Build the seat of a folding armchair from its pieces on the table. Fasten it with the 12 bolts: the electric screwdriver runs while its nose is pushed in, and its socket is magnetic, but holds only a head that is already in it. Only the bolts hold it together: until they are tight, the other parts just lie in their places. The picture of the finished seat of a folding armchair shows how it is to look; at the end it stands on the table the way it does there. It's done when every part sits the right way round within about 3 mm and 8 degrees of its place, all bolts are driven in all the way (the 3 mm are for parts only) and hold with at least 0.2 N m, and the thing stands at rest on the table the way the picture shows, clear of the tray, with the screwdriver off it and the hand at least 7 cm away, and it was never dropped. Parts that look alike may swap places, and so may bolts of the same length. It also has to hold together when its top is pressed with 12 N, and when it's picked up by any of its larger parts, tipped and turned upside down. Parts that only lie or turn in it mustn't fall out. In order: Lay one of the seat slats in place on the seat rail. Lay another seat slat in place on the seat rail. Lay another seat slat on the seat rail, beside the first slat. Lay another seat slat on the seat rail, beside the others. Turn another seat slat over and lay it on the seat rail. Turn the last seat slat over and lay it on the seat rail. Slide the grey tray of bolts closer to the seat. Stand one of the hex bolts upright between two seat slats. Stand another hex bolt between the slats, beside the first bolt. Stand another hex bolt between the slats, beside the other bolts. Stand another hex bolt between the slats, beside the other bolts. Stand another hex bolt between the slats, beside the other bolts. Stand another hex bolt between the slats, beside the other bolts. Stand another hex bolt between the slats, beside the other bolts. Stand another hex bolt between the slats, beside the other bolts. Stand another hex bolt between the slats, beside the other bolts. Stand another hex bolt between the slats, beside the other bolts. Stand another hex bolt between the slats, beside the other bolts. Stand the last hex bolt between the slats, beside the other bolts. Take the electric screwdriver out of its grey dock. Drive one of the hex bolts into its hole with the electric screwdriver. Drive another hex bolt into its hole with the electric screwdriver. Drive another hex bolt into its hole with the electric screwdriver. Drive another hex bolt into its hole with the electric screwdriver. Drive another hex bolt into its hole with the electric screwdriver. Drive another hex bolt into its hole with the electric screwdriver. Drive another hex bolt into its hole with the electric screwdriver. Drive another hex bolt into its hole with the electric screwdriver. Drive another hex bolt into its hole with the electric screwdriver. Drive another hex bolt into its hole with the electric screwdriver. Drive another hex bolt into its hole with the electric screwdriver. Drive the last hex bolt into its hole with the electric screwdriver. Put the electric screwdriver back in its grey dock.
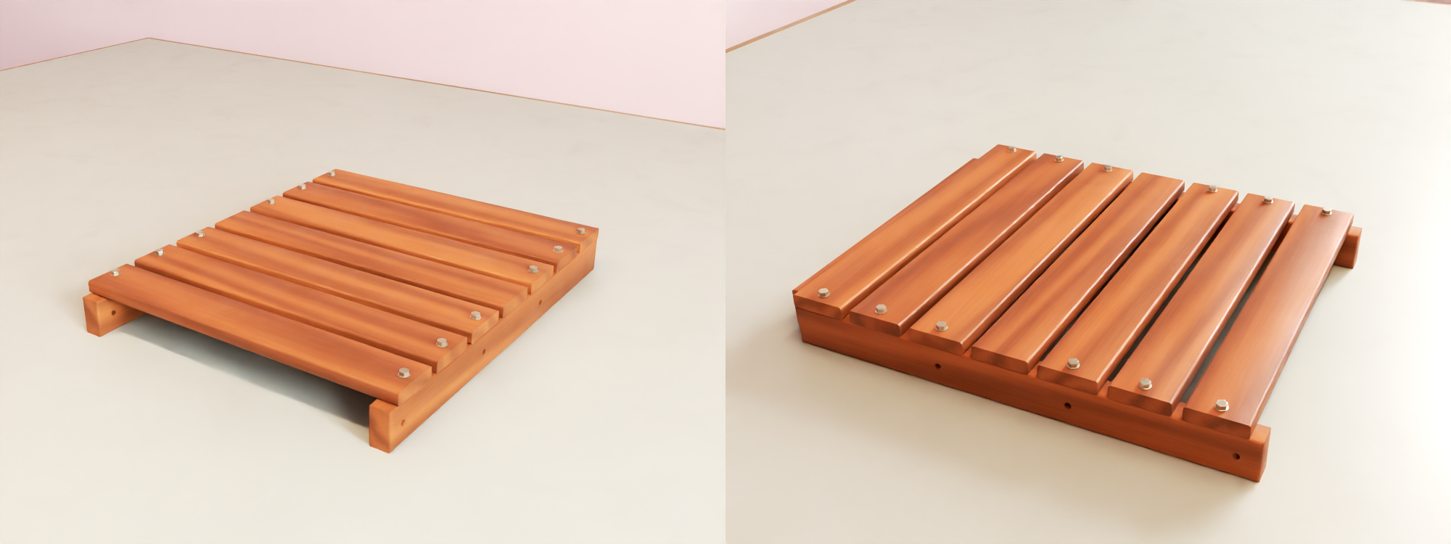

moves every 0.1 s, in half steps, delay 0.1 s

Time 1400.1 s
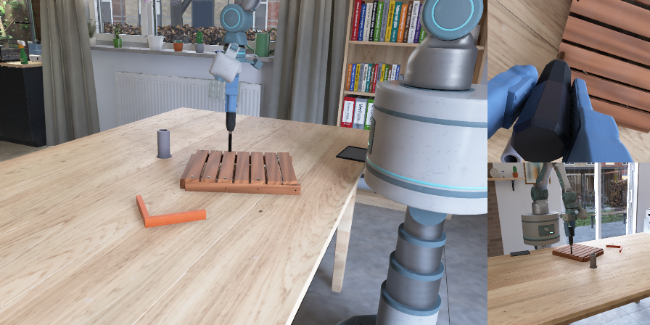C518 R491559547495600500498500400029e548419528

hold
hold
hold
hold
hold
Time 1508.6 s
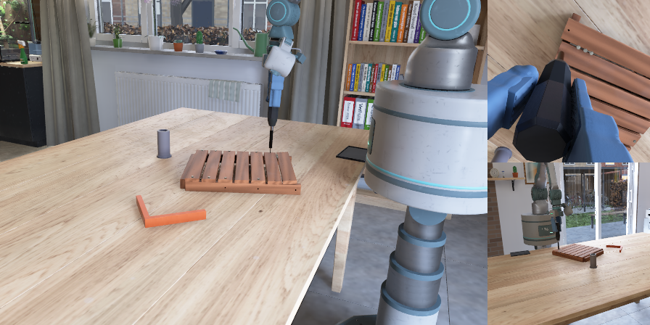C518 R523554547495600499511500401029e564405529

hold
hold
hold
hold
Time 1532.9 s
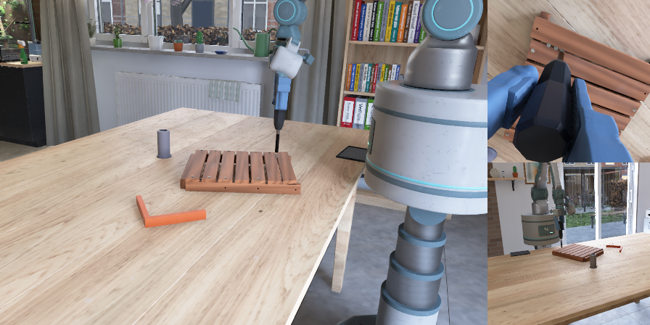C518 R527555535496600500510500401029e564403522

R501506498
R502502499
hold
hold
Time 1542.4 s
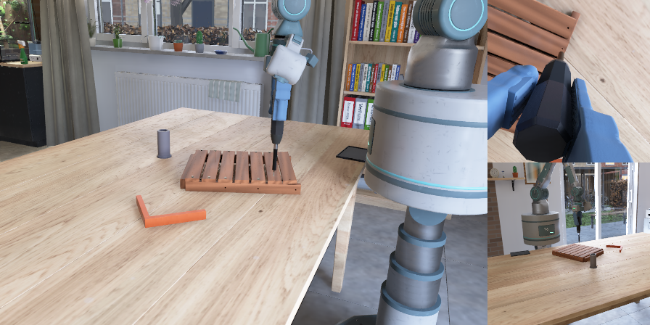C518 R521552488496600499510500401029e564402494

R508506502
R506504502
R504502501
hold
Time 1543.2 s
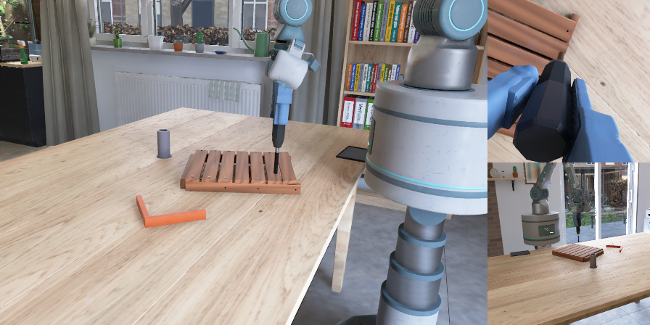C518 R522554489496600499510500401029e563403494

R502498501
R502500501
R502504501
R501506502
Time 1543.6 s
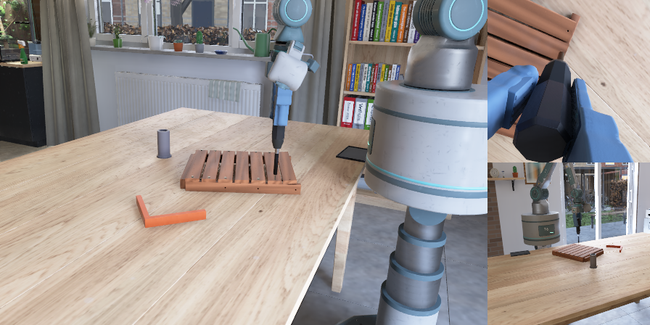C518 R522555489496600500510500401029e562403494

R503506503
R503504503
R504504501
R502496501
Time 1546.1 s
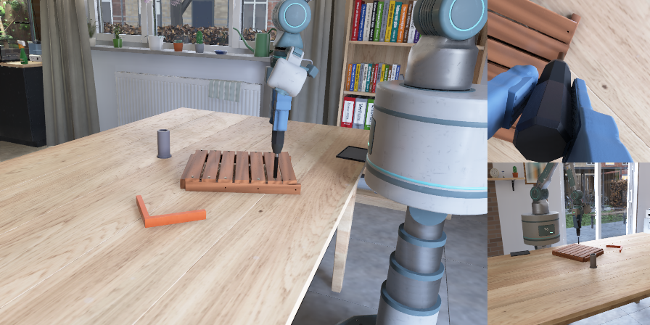C518 R522558489496600499510500401029e559405494

hold
R503506503
hold
hold
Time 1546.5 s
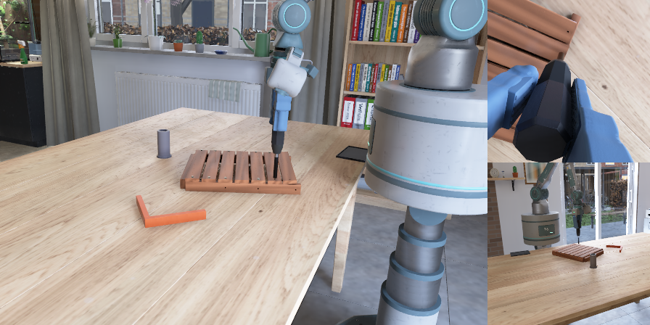C518 R522558489496600499511500401029e559405494

hold
R502506501
hold
hold
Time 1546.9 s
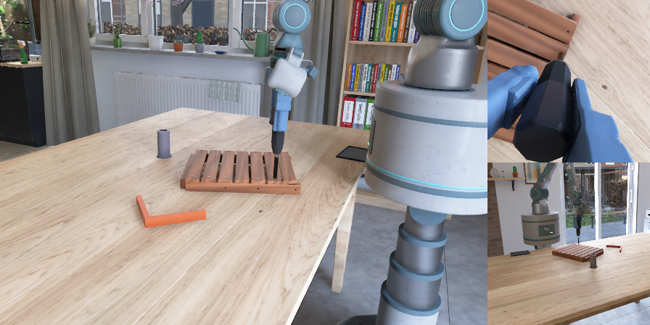C518 R522558489496600499510500401029e559405494

hold
hold
R503506503
hold
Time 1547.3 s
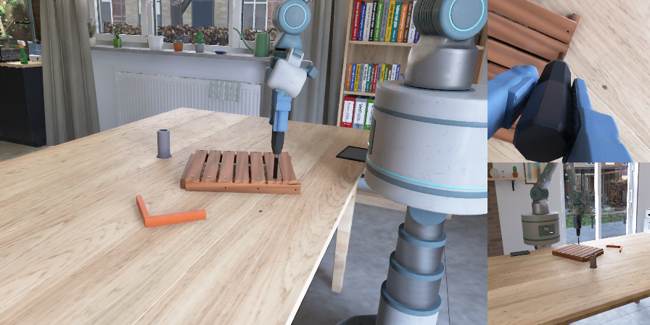C518 R522558489496600499510500401029e559405494

hold
hold
hold
R504506501
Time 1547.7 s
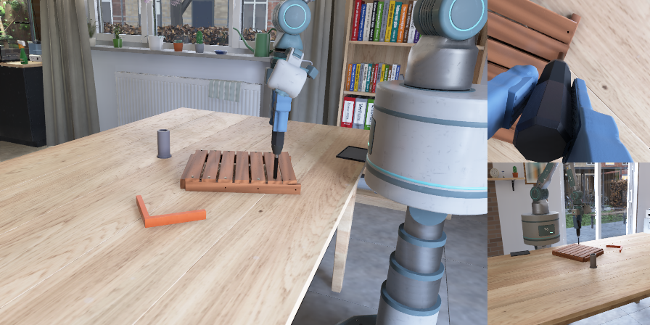C518 R522558489496600499510500401029e559405494

hold
hold
R501506502
hold
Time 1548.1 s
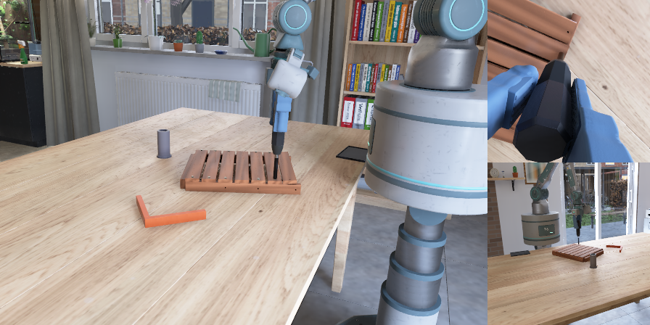C518 R522558489496600499510500401029e559406494

hold
R504506501
hold
R504506501
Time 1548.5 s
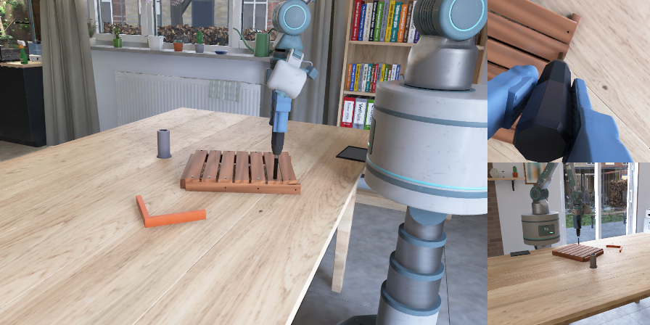C518 R522558489496600499510500401029e558406494

hold
hold
R501506502
hold
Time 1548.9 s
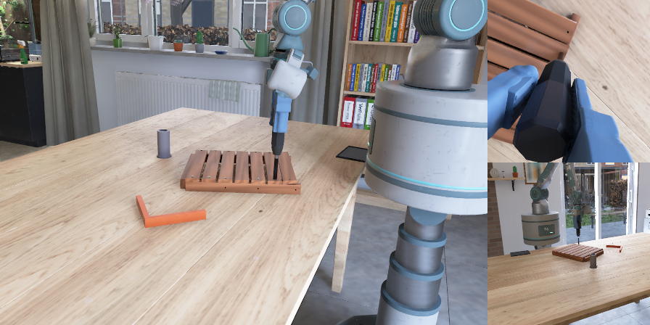C518 R522559489496600499510500401029e558406494

hold
R504508501
R504506501
hold
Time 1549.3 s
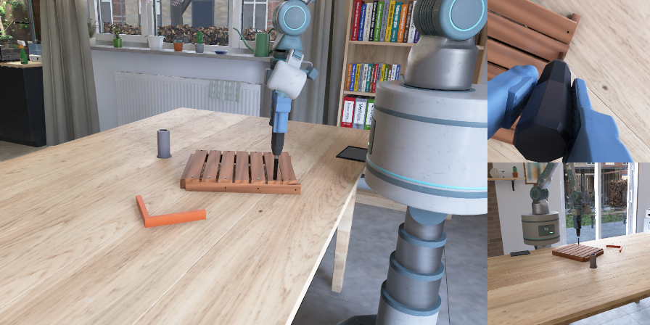C518 R522559489496600499510500401029e558406494

hold
hold
R503506503
hold
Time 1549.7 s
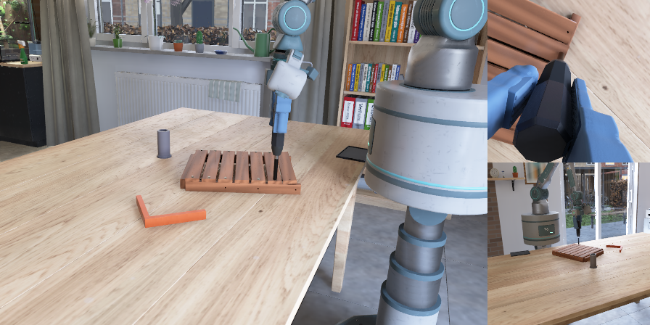C518 R522559489496600499511500401029e558406494

hold
R502506501
hold
hold
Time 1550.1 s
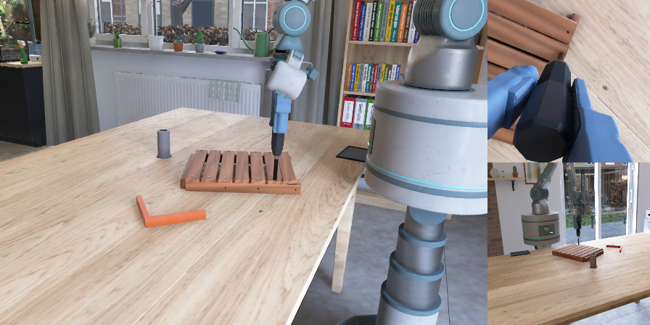C518 R522559489496600499510500401029e558406494

R503506503
hold
hold
hold
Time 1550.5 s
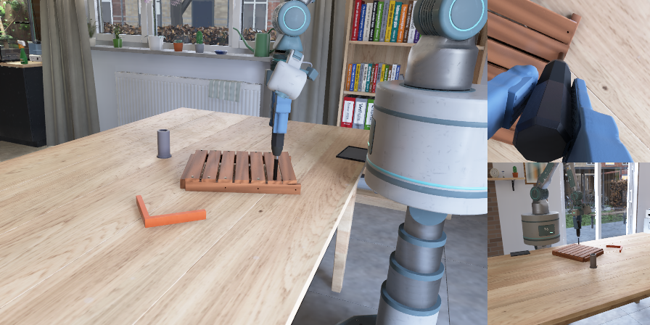C518 R522559489496600499511500401029e558406494

hold
hold
hold
hold
hold
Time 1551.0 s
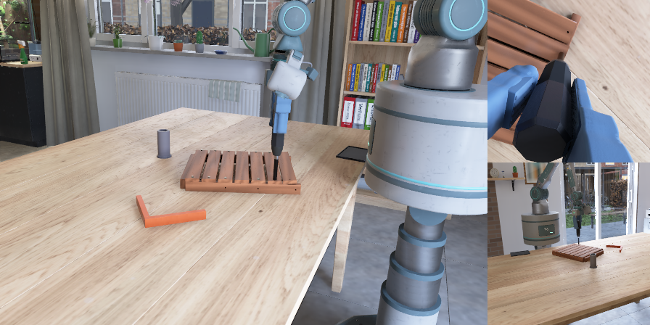C518 R522559489496600500510500401029e558406494

hold
hold
hold
hold
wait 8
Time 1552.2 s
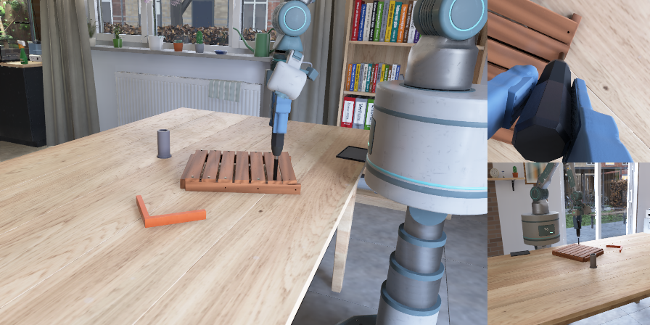C518 R522559489496600500510500401029e558406494

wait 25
R504504501
R504500499
R500496500499500498500
R494494500500500492500
R480496499500500484500
R468500497501500473500
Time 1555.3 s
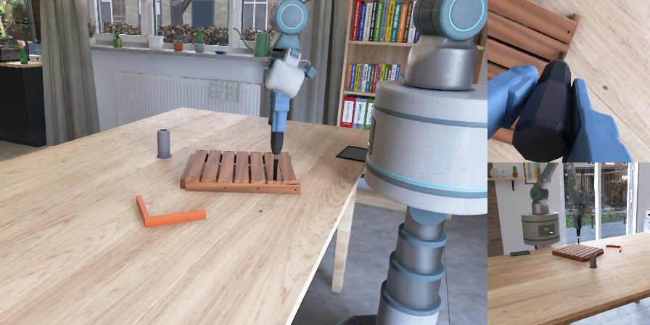C518 R520558489501600500510500401029e556407494

R460502495501500467500
R460504495500500469500
R464506496502500471500
R465508499502500469500
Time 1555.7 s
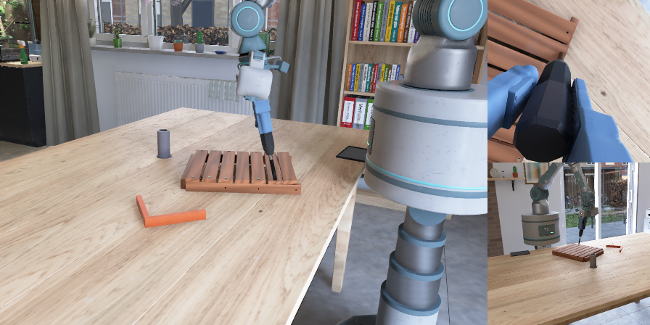C518 R512559487528596501511498401029e544419493

R471506500501500473500
R482500499500500484500
R490490499502500494500
R488484499501500498500
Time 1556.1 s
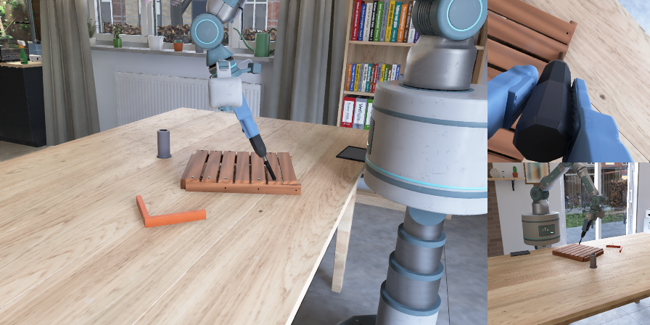C518 R506561487544590502510497401029e536428492

R484484500
R484486500
R489488501
hold
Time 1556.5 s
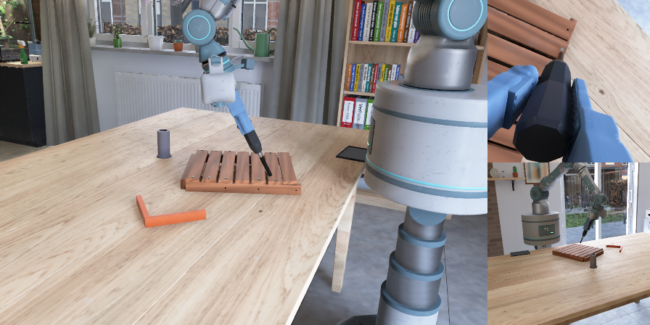C518 R502558487545589502510497401029e536429493

R502496501
hold
R502496501
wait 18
R505492505
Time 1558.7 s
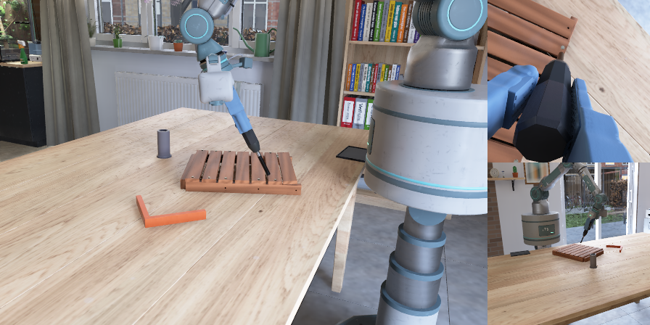C518 R502558487545589502510497401029e536429493

R509488513501500502500
R515486529502504509500
R523486546503506513500
R533482569503508519500
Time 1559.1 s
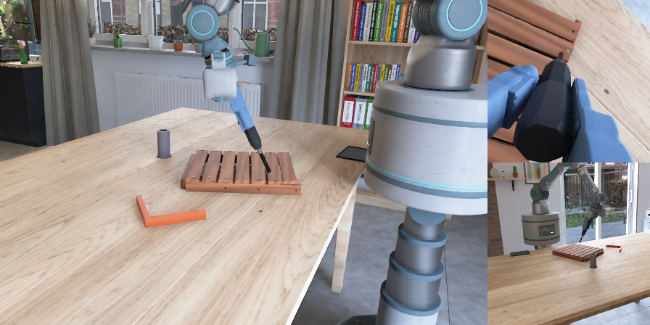C518 R505556492540592502508498400029e540424496

R539482583502508523500
R544482589502510523500
R544484589504510524500
R542484588504510524500
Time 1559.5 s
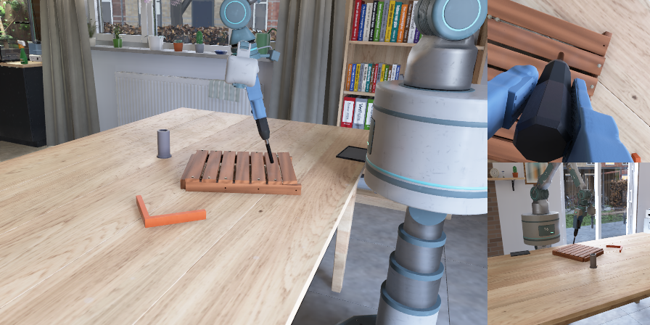C518 R513554511522598500500500400029e551411507

R542484588502510523500
R541486592502510523500
R540488590502510523500
R532492571501508519500
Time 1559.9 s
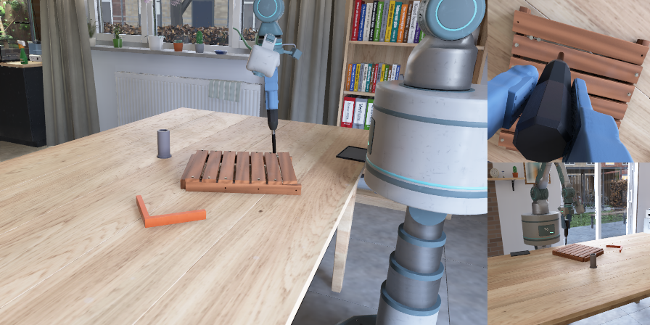C518 R522551531504600500493500400029e563403518

R524494550501506513500
R512498530502504507500
R506500516
hold
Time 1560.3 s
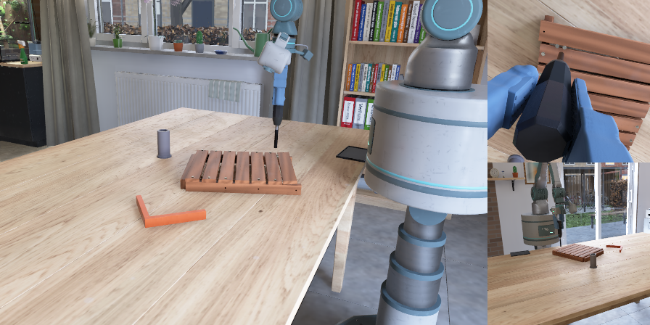C518 R525552539497600500489500401029e567402523

hold
R502496499499502502500
hold
hold
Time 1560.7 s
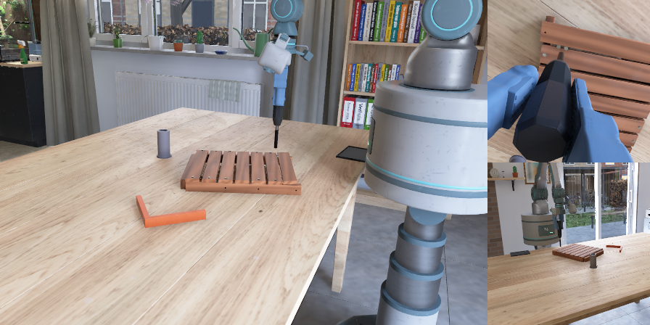C518 R525552539496600500488500401029e567402523

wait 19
R502496499
R503496497
R504496495
R504496495
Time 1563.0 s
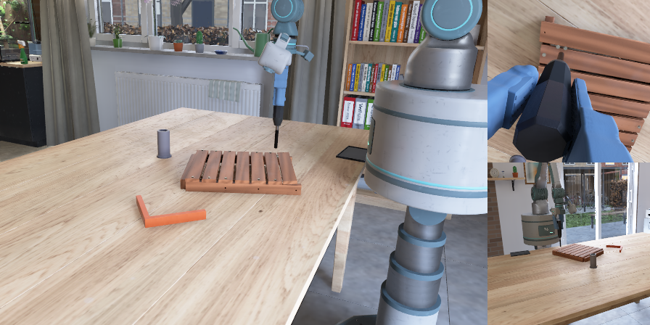C518 R525552538496600500488500401029e567402522

hold
R502496499
hold
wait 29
R504502499500508500500
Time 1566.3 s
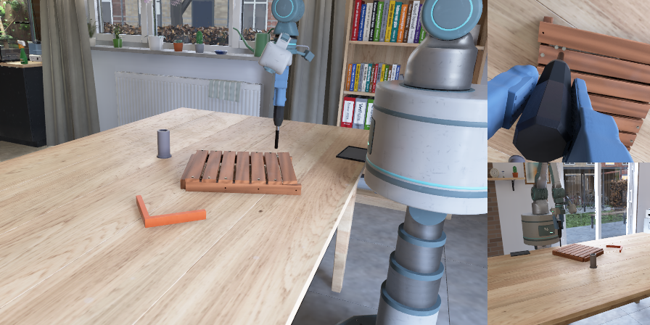C518 R525552538496600500488500401029e567402522

R509512498500518500500
R509514498500524500500
R504504499500526500500
R500502500500518500500
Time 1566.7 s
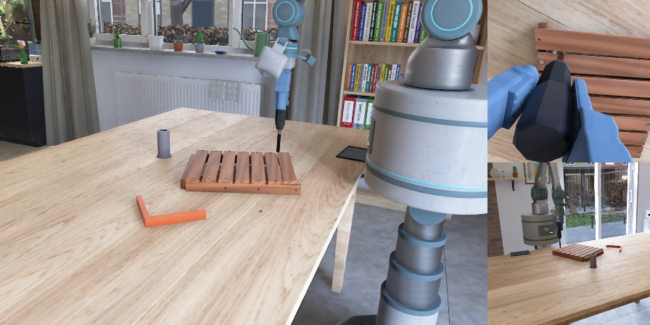C518 R526554538497600500472500404029e565403523

R501508498
R502510499502502501500
R502506499
R502502499
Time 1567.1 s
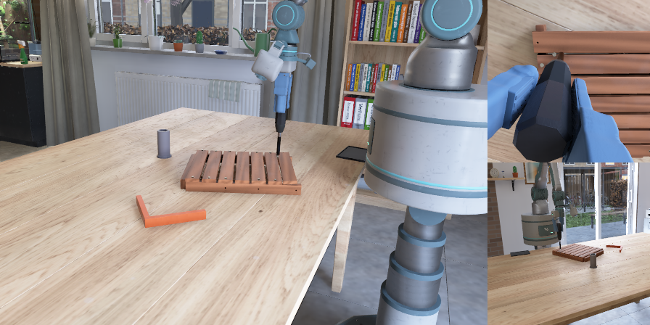C518 R526557538497600501469500405029e563405523

hold
hold
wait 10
R500498500
R501498498
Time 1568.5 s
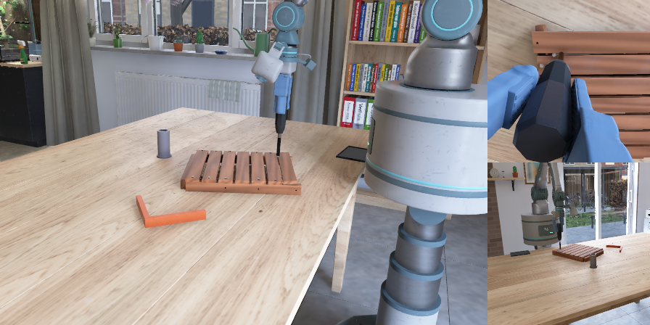C518 R526557538497600501469500405029e562405524

R501498498
R502498499
R502498501
R502498501
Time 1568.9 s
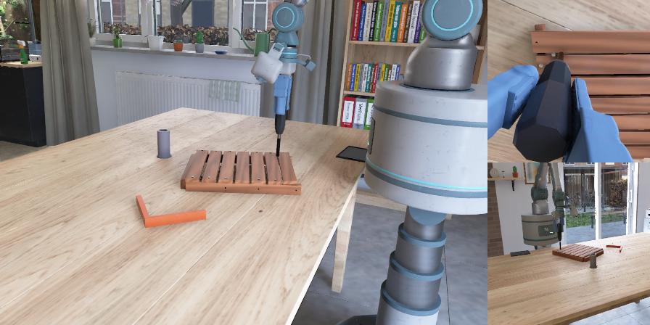C518 R526558537497600501469500405029e562405524

hold
hold
hold
hold
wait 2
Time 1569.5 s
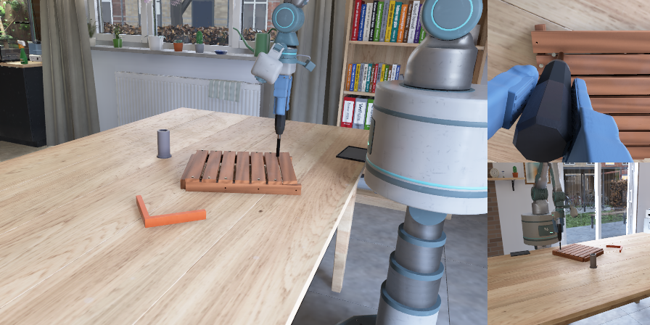C518 R526558537497600501469500405029e562405524

hold
hold
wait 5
R502498499
hold
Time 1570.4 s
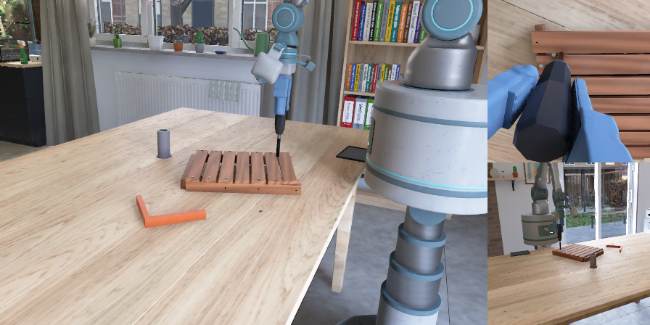C518 R526558537497600501469500405029e562406524

hold
R502496501
hold
hold
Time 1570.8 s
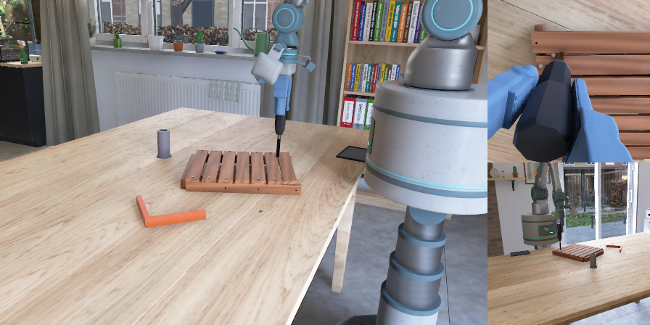C518 R526558538497600501469500405029e562406524

hold
hold
hold
hold
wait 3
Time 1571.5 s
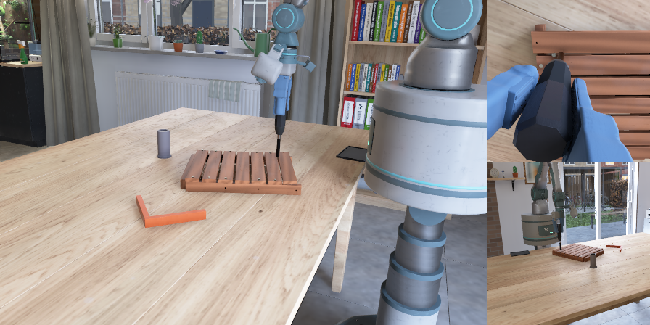C518 R526558538497600501469500405029e562406524

hold
hold
hold
R502494499
R502488499
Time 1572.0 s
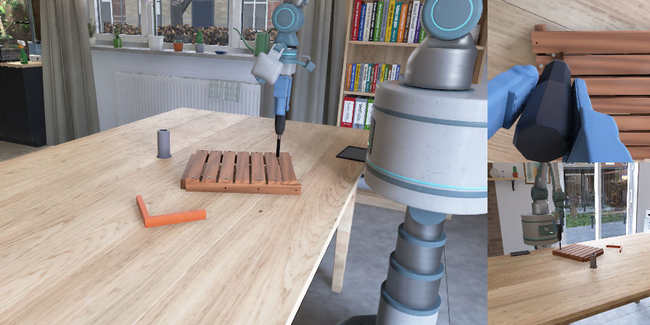C518 R526558538497600501469500405029e562406524

R501484498
R500482500
R502478501
R503474497
